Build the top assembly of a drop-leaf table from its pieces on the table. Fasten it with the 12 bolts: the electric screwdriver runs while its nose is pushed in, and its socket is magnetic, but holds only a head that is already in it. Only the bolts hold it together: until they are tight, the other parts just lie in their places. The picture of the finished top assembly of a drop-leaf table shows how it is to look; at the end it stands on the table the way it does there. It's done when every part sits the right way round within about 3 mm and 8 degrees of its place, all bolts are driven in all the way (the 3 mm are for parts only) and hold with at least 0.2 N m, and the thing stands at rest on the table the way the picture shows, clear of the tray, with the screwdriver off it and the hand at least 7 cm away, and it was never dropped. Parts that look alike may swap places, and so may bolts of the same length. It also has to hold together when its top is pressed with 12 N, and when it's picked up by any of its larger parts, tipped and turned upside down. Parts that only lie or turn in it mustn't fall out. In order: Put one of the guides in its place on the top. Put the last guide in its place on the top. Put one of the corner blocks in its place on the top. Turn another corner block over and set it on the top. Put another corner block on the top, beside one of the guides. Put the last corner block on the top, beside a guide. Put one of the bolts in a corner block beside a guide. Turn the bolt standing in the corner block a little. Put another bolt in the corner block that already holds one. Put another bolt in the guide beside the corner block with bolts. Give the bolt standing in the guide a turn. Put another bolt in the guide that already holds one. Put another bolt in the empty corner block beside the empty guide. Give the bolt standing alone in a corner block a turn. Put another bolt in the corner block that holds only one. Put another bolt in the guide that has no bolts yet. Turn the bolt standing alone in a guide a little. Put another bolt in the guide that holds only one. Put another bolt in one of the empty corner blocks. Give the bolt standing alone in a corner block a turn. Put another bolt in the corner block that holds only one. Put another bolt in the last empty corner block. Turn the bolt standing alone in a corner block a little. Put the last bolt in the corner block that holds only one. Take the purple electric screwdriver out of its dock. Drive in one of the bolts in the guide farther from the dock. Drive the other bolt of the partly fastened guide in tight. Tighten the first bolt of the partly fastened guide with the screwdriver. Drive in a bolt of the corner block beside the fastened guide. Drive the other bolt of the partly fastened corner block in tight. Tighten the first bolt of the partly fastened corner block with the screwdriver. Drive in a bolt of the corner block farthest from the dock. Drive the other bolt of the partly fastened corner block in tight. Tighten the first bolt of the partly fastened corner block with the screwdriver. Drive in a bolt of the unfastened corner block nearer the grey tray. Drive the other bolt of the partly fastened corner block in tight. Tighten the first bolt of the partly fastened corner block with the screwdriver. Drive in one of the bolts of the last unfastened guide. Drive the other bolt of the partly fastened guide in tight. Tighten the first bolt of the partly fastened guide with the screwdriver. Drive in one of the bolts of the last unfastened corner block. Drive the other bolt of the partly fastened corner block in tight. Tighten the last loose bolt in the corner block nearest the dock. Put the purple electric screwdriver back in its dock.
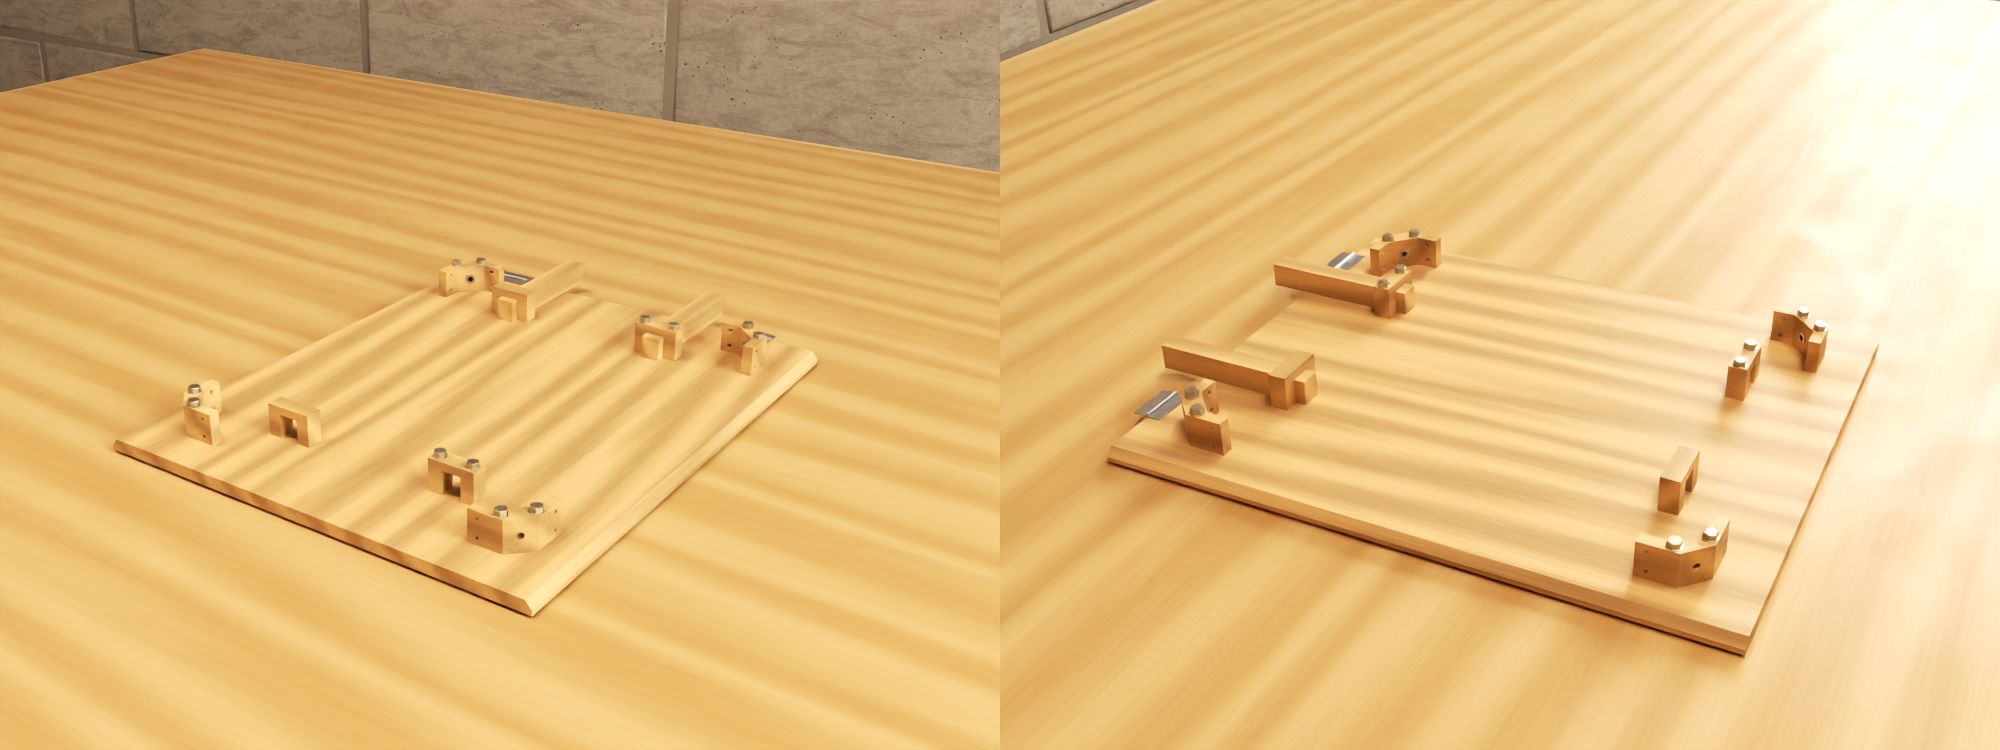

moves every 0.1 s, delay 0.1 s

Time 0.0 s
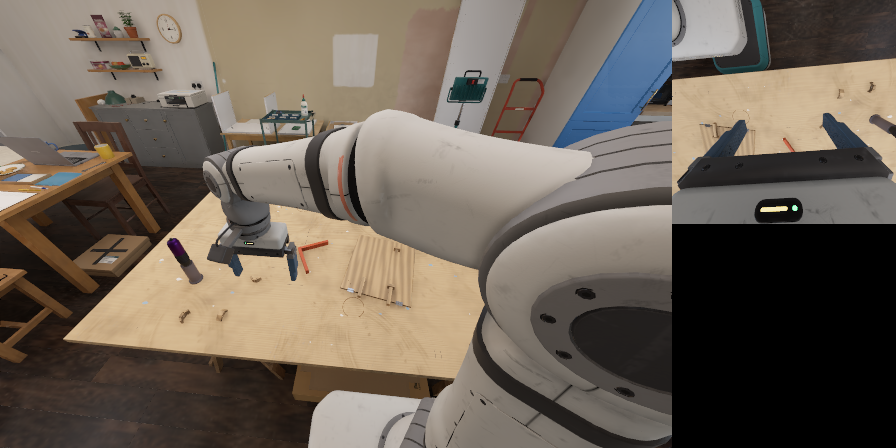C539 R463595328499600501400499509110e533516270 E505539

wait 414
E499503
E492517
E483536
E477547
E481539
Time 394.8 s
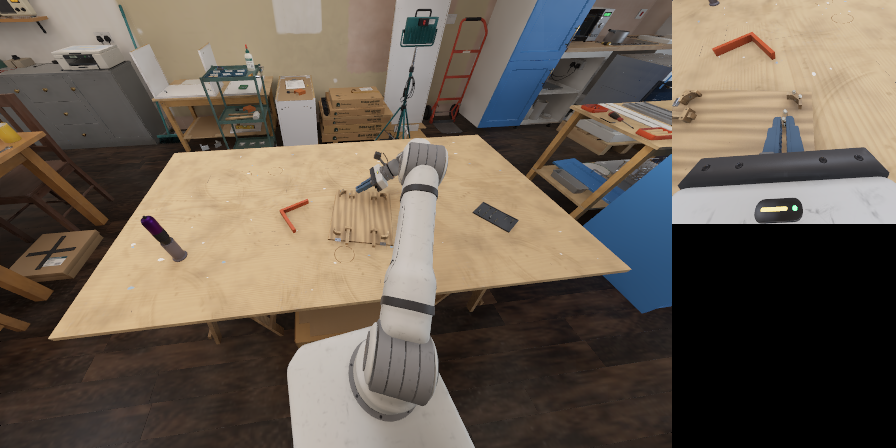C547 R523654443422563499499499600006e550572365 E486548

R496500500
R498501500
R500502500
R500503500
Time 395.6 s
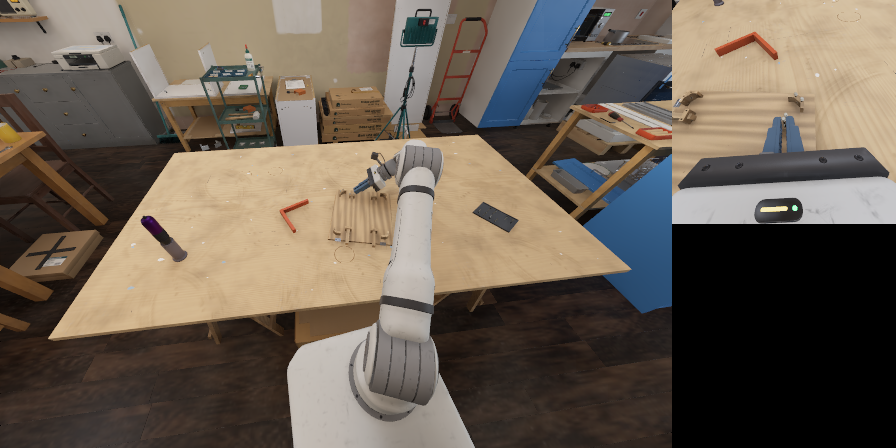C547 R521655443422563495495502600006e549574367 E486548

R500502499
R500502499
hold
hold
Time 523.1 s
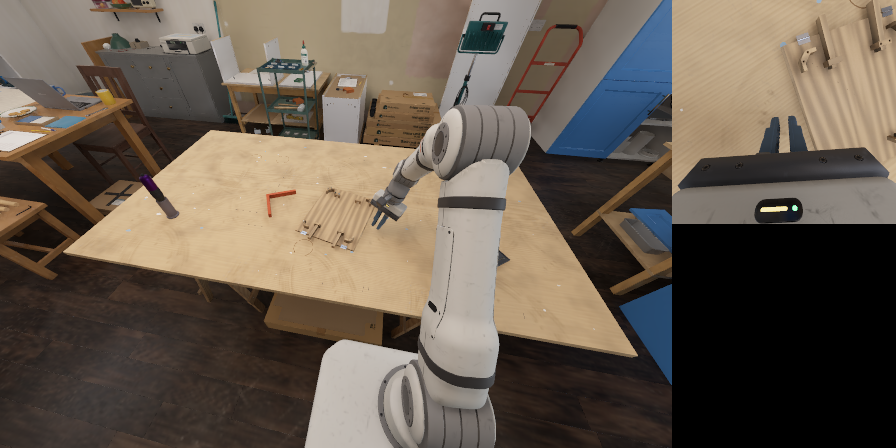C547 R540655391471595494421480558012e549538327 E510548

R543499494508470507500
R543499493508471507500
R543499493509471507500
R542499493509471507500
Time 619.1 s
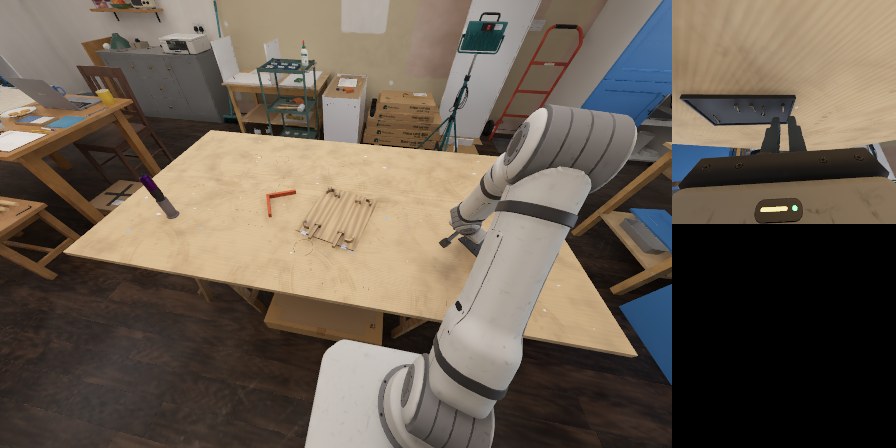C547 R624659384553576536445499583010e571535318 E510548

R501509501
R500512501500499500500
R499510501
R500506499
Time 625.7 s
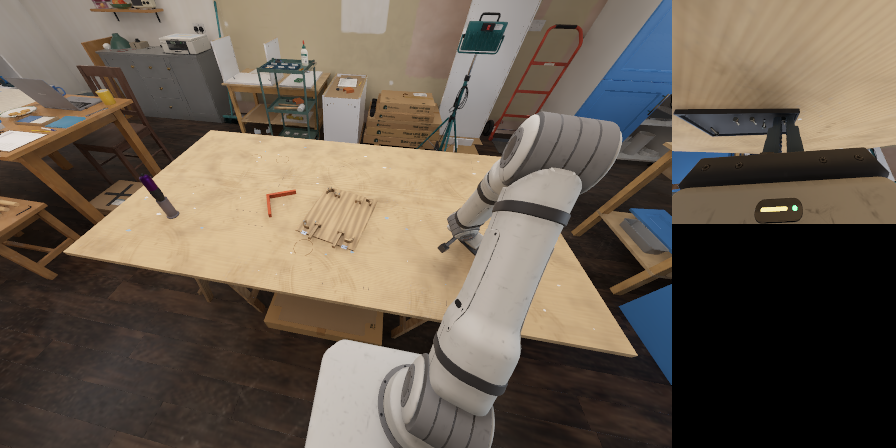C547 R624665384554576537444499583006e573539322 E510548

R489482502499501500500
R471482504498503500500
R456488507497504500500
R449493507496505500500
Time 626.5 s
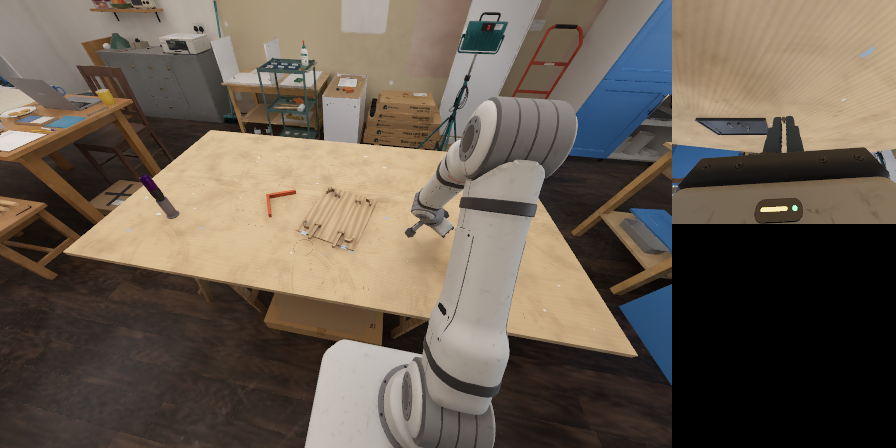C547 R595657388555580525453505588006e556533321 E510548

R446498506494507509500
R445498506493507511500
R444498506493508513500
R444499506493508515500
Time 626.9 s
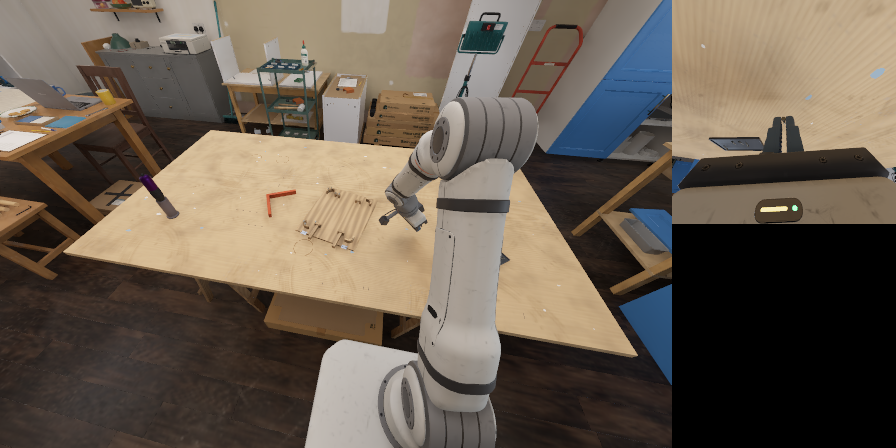C547 R573656390546588512461508592006e546534322 E510548

R446499506494507517500
R448498506494507518500
R451498506494506519500
R453499506495505520500
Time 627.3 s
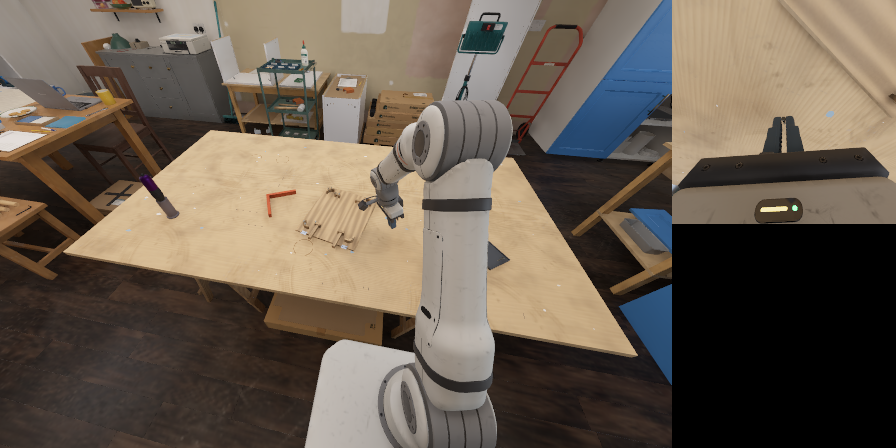C547 R550655393526597500469508595006e540535324 E510548

R455498506495505520500
R457497506495504520500
R458498506496504520500
R460498505496503520500
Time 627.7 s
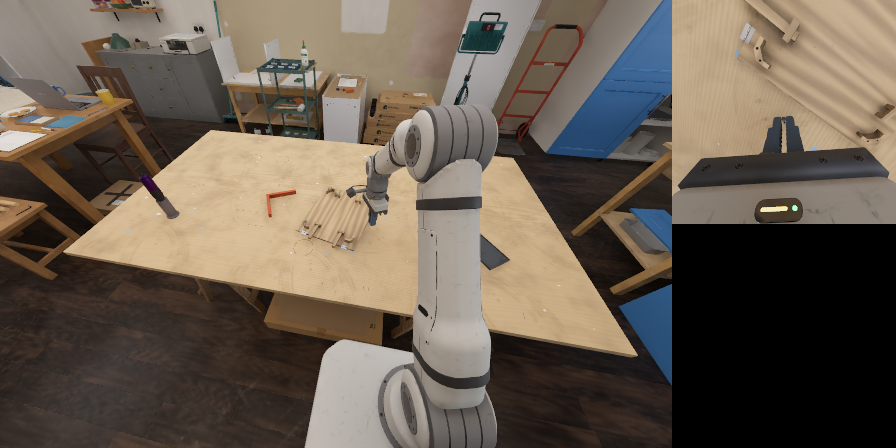C547 R532654395498600492472507596006e539537327 E510548

R461497504496503520500
R461497505497503520500
R462496505497503520500
R463496505498503520500
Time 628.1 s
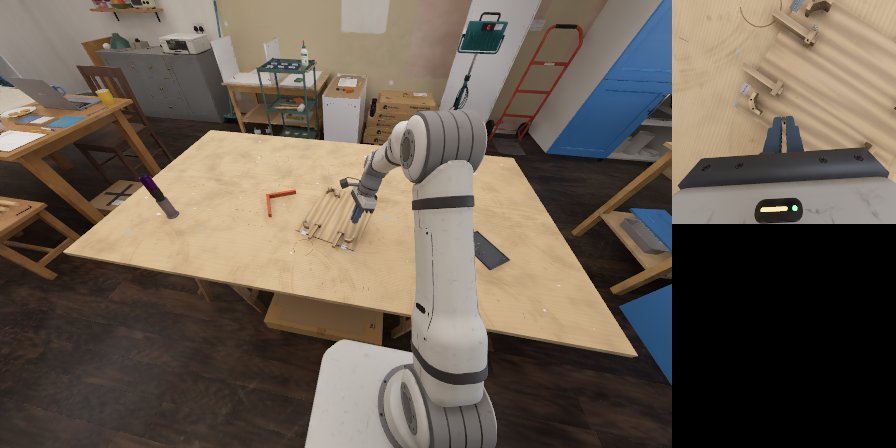C547 R515652397471595488474504597006e538540330 E510548

R464496505498503521500
R464495506498503521500
R466496506498503520500
R468499506499503518500
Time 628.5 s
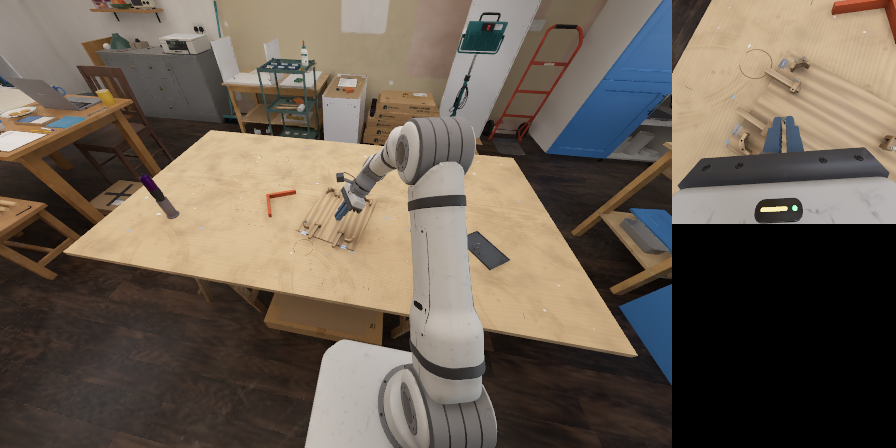C547 R499650399445583487477500597006e538544334 E510548

R475504505499502515500
R485511504500501510500
R494513502500501505500
R499508500
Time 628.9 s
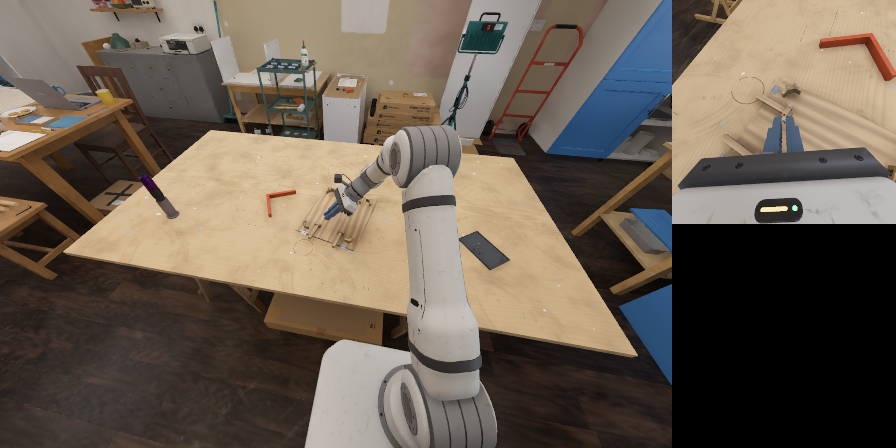C547 R490652401431571488479496598006e537550338 E510548

R501502500
hold
R501500500
hold
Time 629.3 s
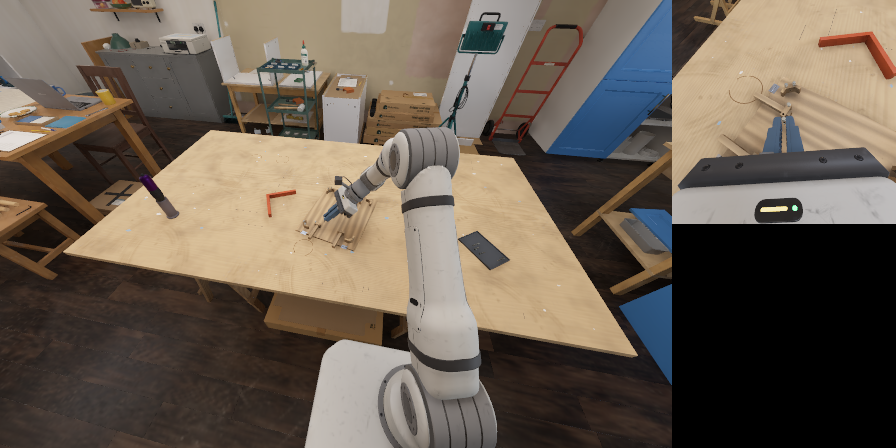C547 R490654401431571488480496598006e537551339 E510548

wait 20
R499500500
R496500499499499500500
R493500498
R491499498499499500500
R491499497499499500500
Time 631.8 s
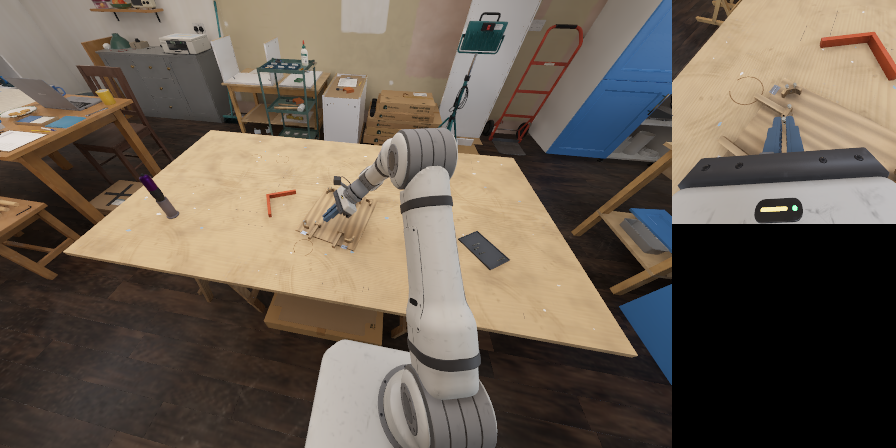C547 R489654401431571487479497598006e536551339 E510548

R492499497498498499500
R494500498
R496501499
R499502500
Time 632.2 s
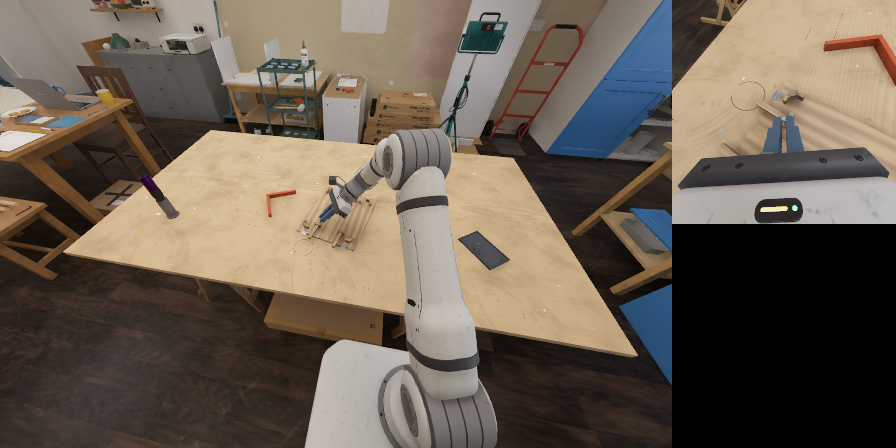C547 R486654400432571484477500597006e535552340 E510548

R500502500
R500502500
R500502500
R500502500
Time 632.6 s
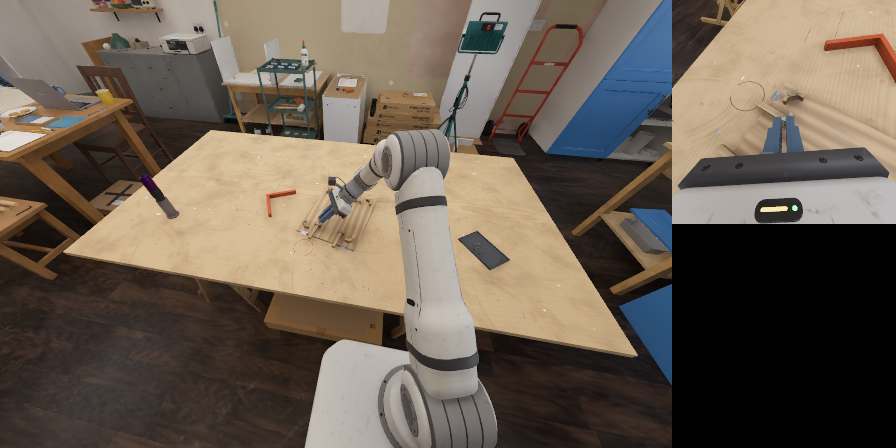C547 R485654400432571484477499597006e534552340 E510548

R500502500
R500502500
R500502500
R500502500
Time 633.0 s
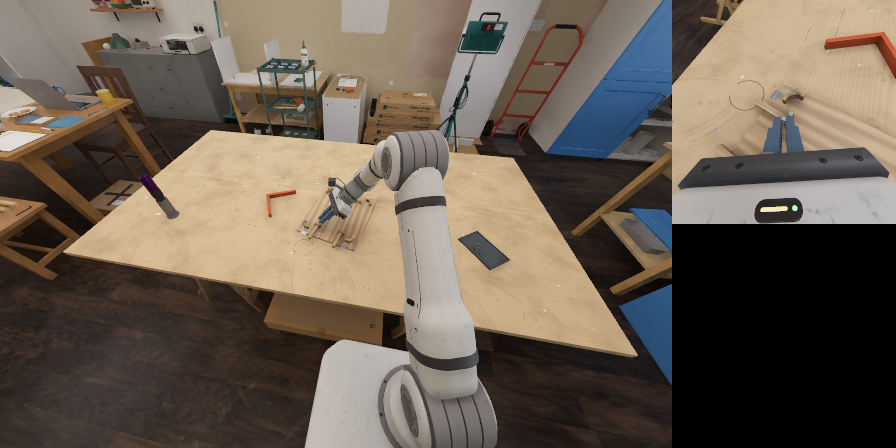C547 R485655400432571484477500597006e534553340 E510548

hold
hold
hold
hold
hold
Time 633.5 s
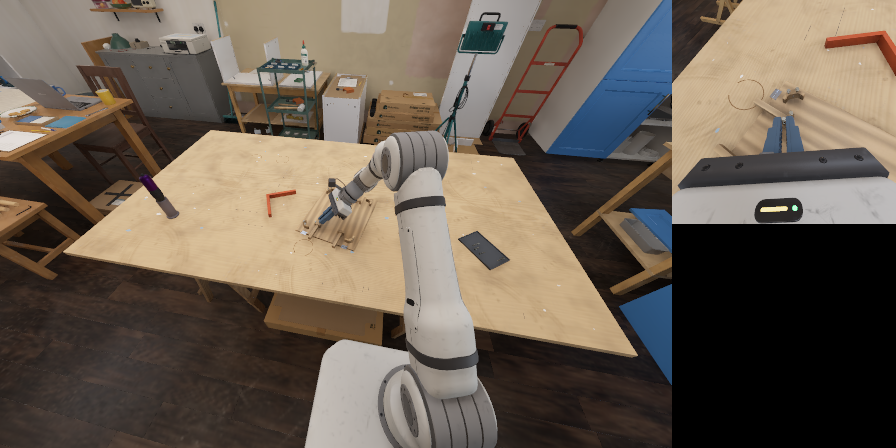C547 R485656400432571484477500597006e534553341 E510548

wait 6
R500501500
R500503500
R500505500
R500505500
R500505500500500500514
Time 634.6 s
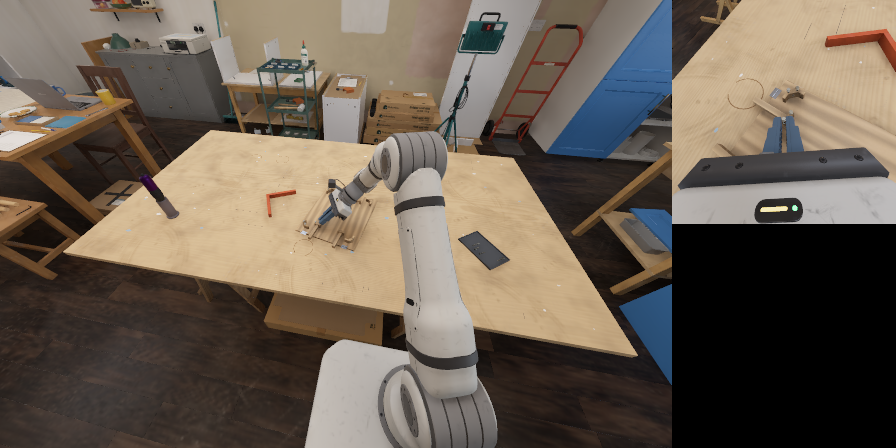C547 R485657400432571484477500597006e534554341 E510548

R500503500500500500507
hold
hold
R500498499
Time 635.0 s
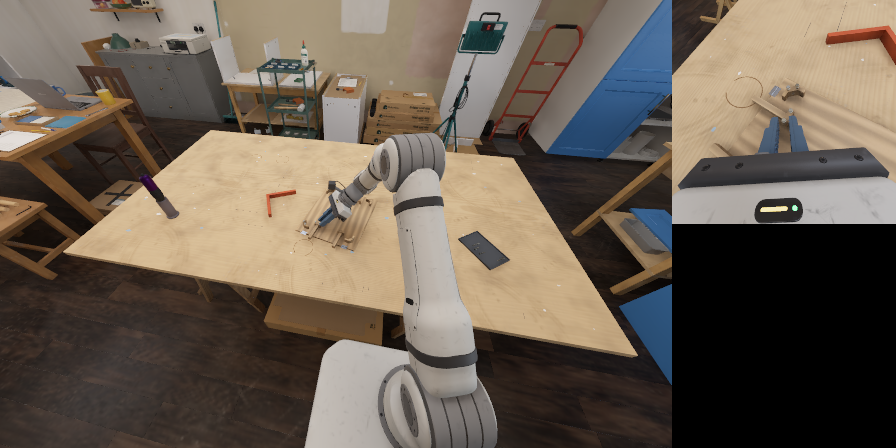C547 R485659400432571484477500597013e534555342 E510548

R500494500
R500490500
R500490500501500497500
R500492500502500493500
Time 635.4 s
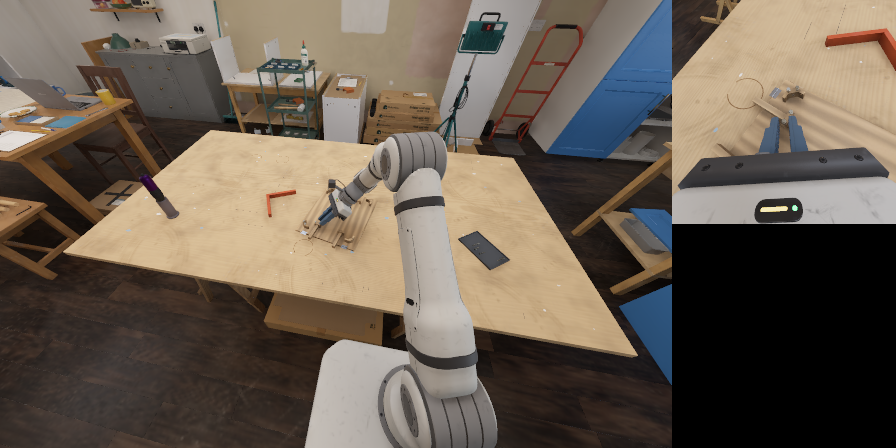C547 R485657400432571484477500597013e534553341 E510548

R500496499503500487500
R501499499504500483500
R501501500505500482500
R501501500505500482500
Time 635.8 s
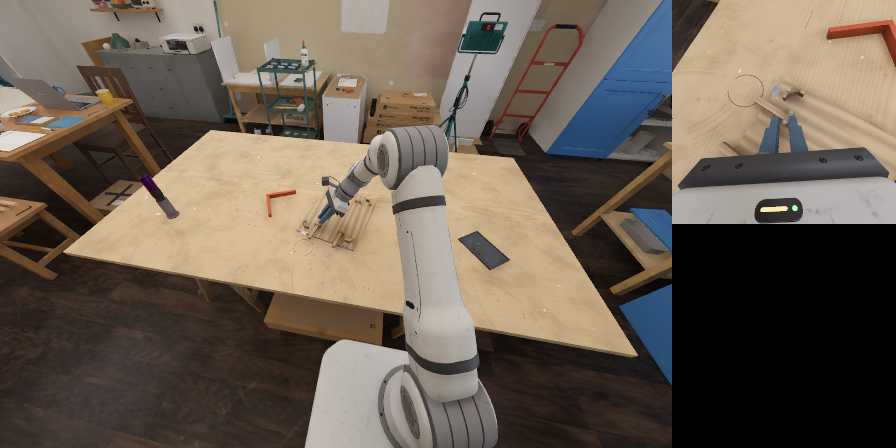C547 R486655400444582487477499597013e531549337 E510548

R501501500504500482500
R500500500504500481500
R500500500504500481500
R500501500505500481500
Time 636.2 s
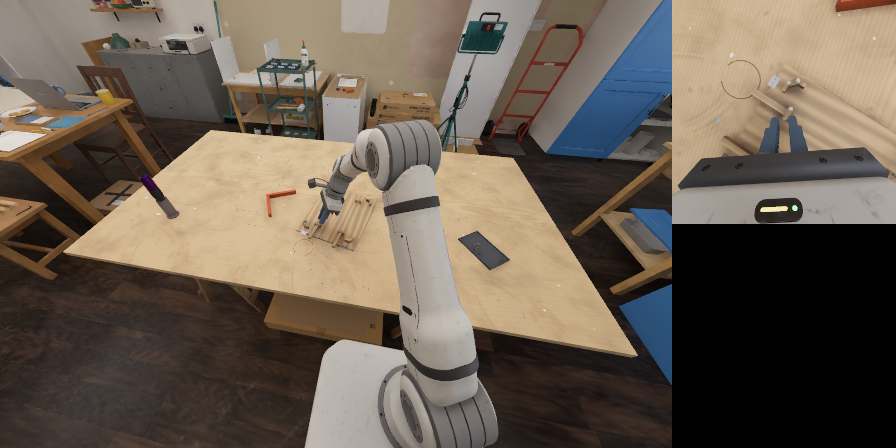C547 R486655400466594492477500597013e525545332 E510548

R501501500505500482500
R500500500505500483500
R500499500504500486500
R500499500502500490500
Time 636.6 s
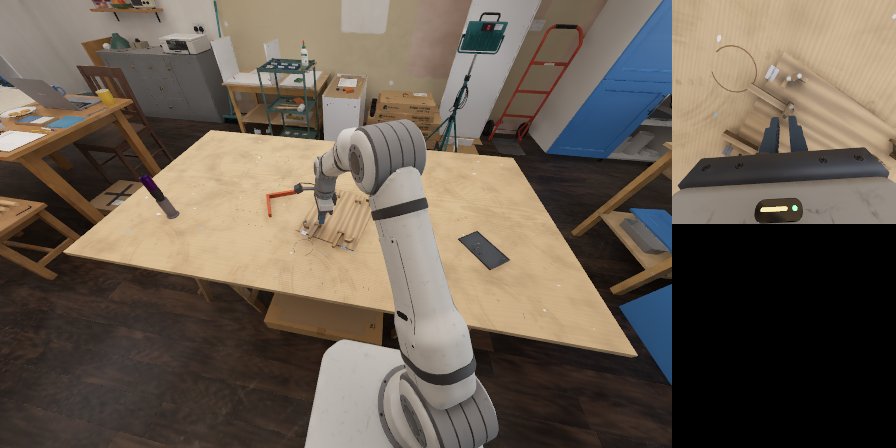C547 R486656400491600499477499597013e518544329 E510548

R501500500501500495500
hold
hold
hold
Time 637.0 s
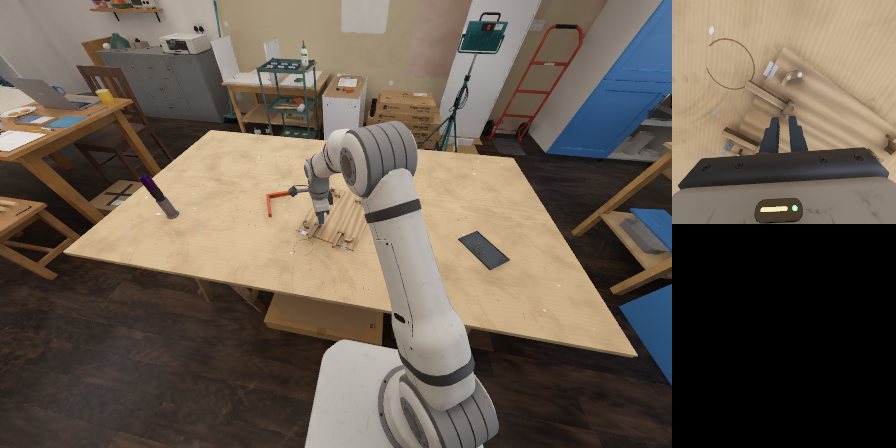C547 R486656400500600501476499597013e516545329 E510548

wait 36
R500500500
R500503501
R500507501
R500508500
R500506500
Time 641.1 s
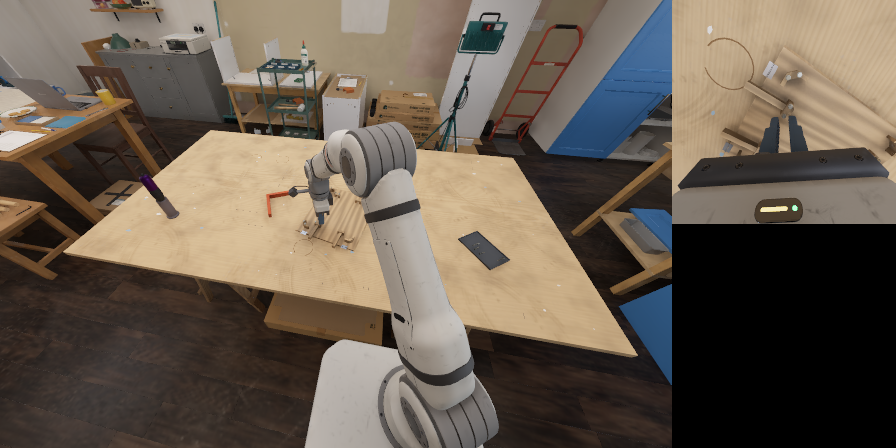C547 R486657400500600501476499597013e516545329 E510548

R500504500
R500503500
hold
hold
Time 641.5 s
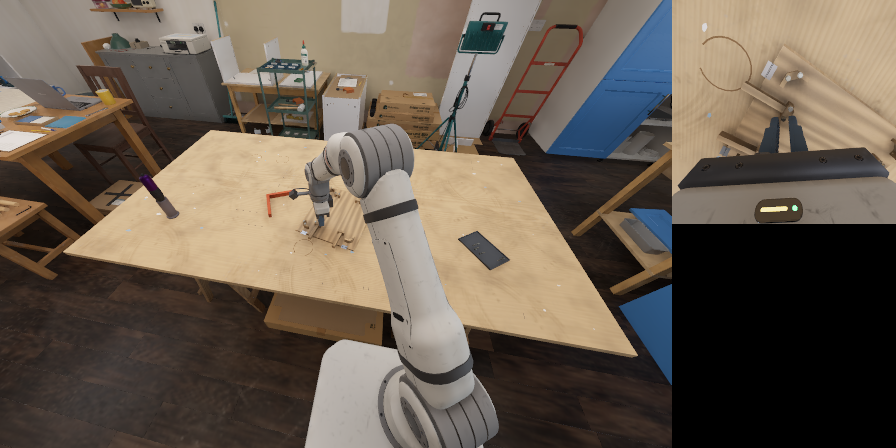C547 R486659400500600501476499597013e515546330 E510548

R500500500500500500487
hold
hold
hold
hold
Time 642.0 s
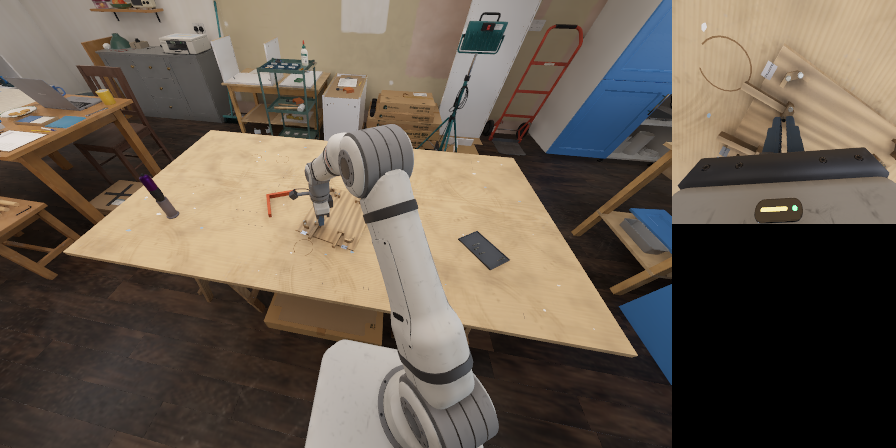C547 R486659400500600501476499597006e515546330 E510548

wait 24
R500500500500500503500
R500500500500500508500
R500500500500500508500
R500501500500500505500
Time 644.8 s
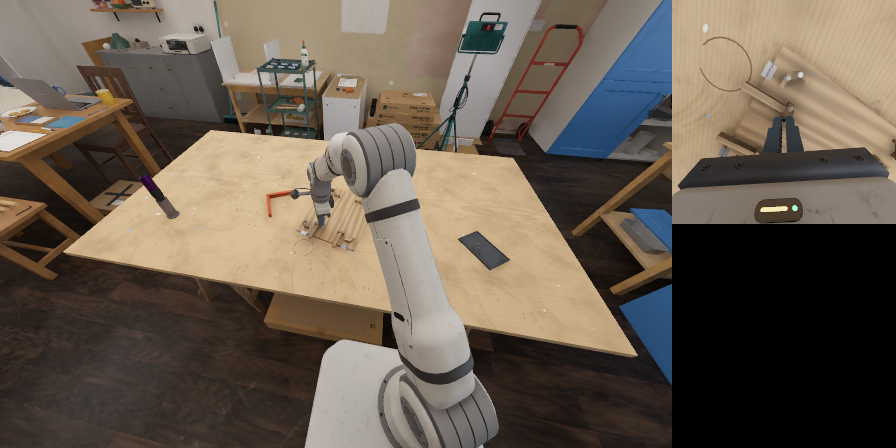C547 R486659400495600501477498597006e517546330 E510548

hold
hold
hold
R499501500
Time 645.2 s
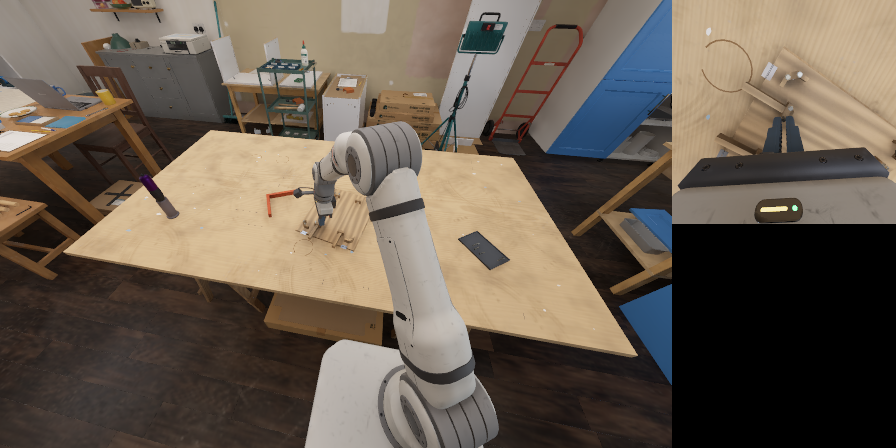C547 R486659400490600501477497597006e518545330 E510548

hold
R499502499
hold
R500502499
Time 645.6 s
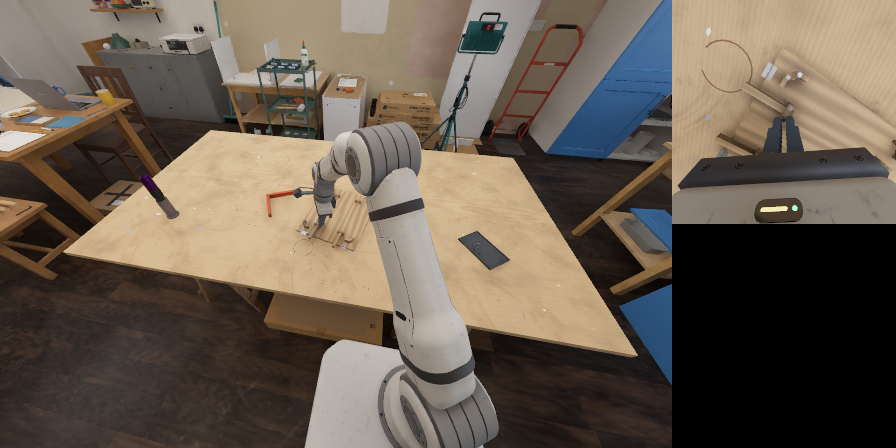C547 R486659400491600501477497597006e518545330 E510548

hold
R501502499
R501502500
hold
R500502501
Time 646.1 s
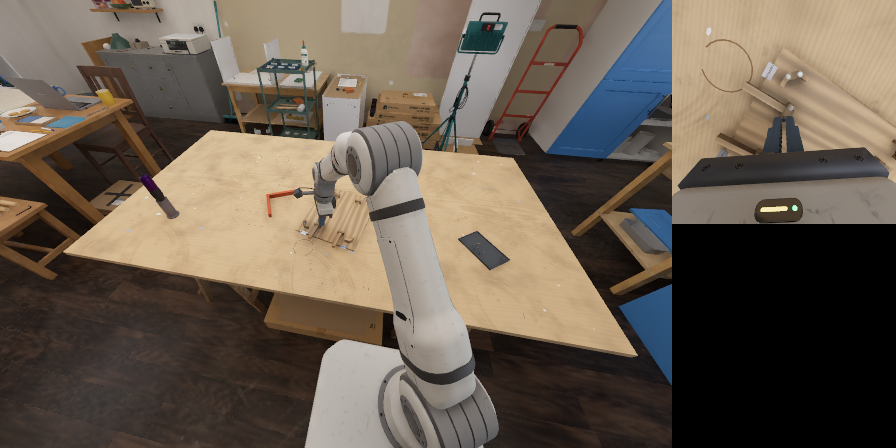C547 R486659400490600501477497597006e518545330 E510548

R499501501
hold
R498501500
R498501499
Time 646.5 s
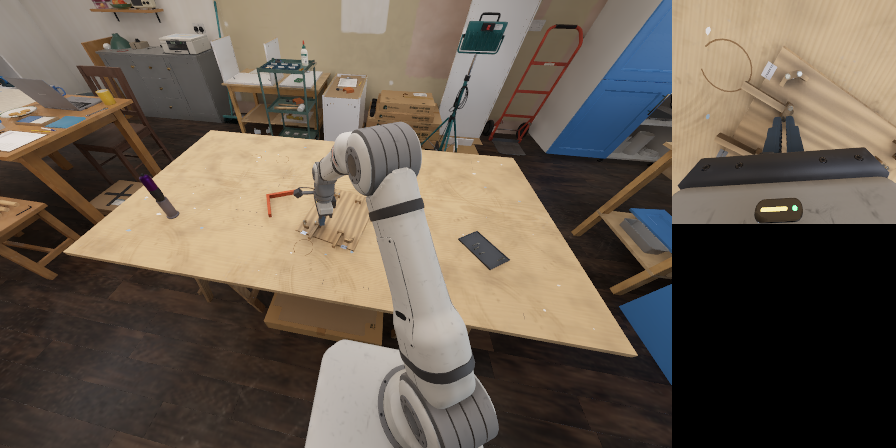C547 R486659400491600501477497597006e518546331 E510548

R498501498
R499501498
R500502498
R501502499
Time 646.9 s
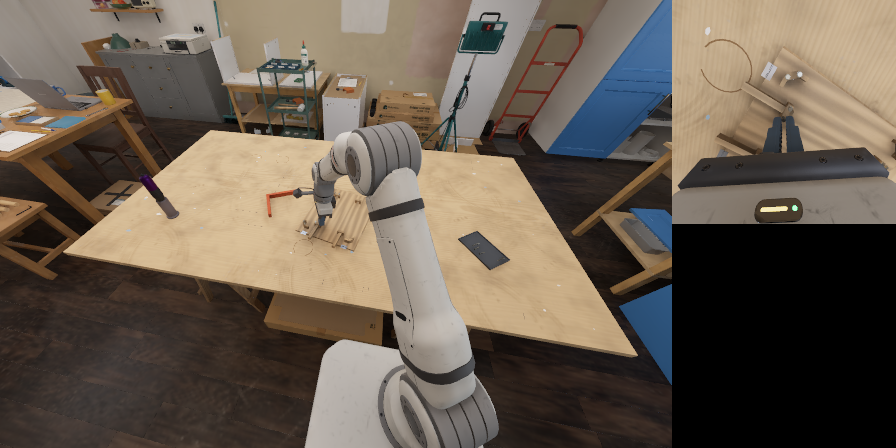C547 R486659400491600501477497597006e518545330 E510548

R502502500
R501502501
R500502502
hold
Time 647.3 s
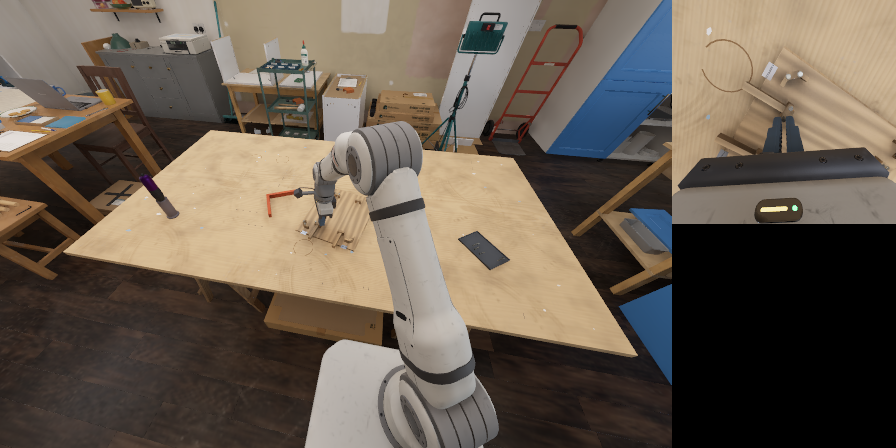C547 R486659400490600501477497597006e518545330 E510548

R499501500
R499501499
hold
hold
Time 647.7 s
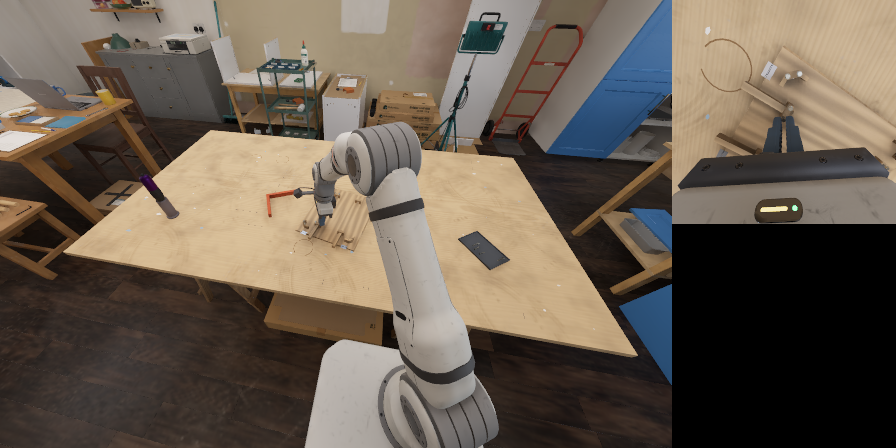C547 R486660400491600501477497597005e518546330 E510548

hold
hold
hold
hold
hold
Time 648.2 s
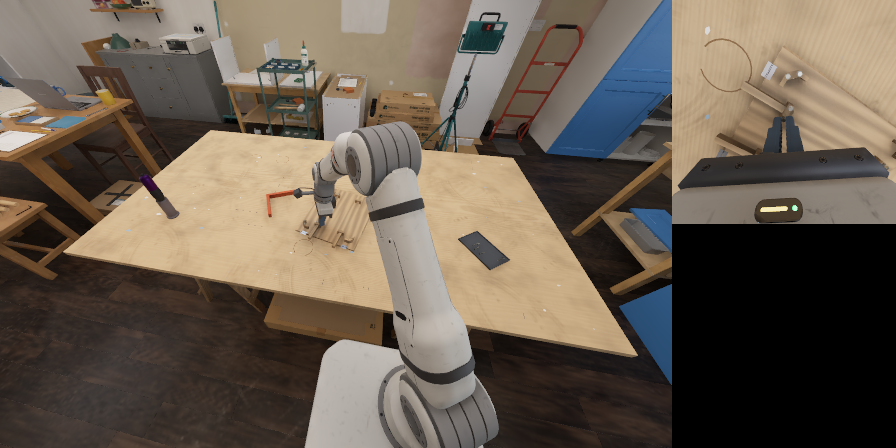C547 R486660400491600501477497597005e518545330 E510548

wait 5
R500500499
hold
R500500499500500500514
R500500499500500500505
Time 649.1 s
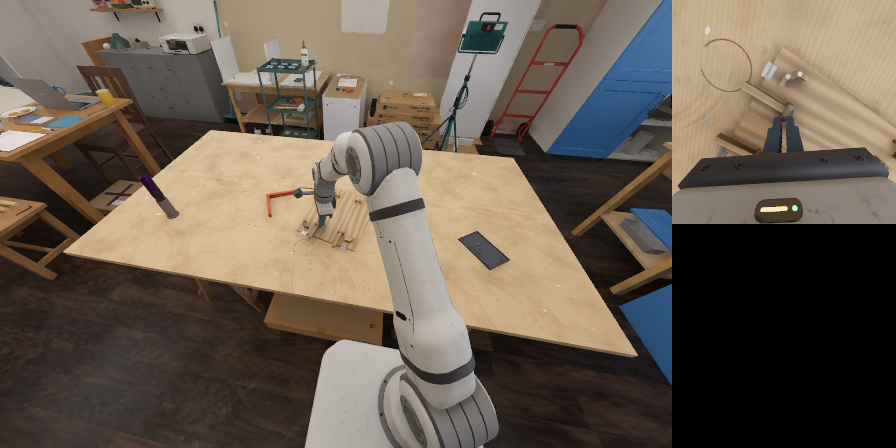C547 R486660400491600501477497597005e518545330 E510548

hold
hold
hold
hold
